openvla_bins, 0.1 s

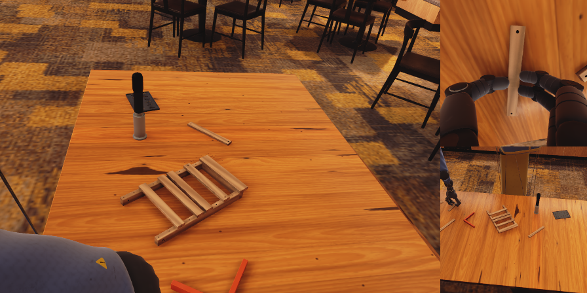R -151 429 584, -9 80 59, -18 57 -80, 16, tips 0 -19 158, 15 19 159, -15 19 159. Base. Camera 708, 10 -81 -58

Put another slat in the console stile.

129 119 123 128 128 128 2 128 128 128 128 127 128 128 128 128 128 128 128
